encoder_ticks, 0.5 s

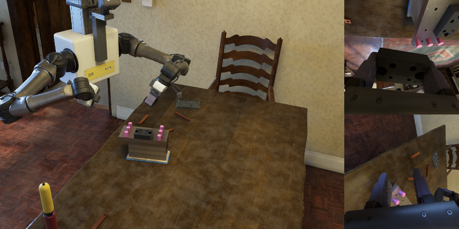R joints 64 69 -49 120 -47 91 -141, 358 -262 272, -36 61 -70, -13 71 69, 40. L joints 80 15 -67 85 105 -92 -86, 508 -37 242, -30 -42 -86, 43 -86 27, 77. Torso joints 484. Base. Camera 1513 -1136 1046, -54 67 -51, 77 64 4
2774,2832,1486,3412,1513,3087,444,40,2959,2224,1283,3017,3238,1003,1067,77,484,0,0,2048

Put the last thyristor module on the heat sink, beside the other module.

2709,2964,1509,3423,1553,3106,323,40,2988,2147,1256,2932,3193,933,814,63,484,0,0,2048
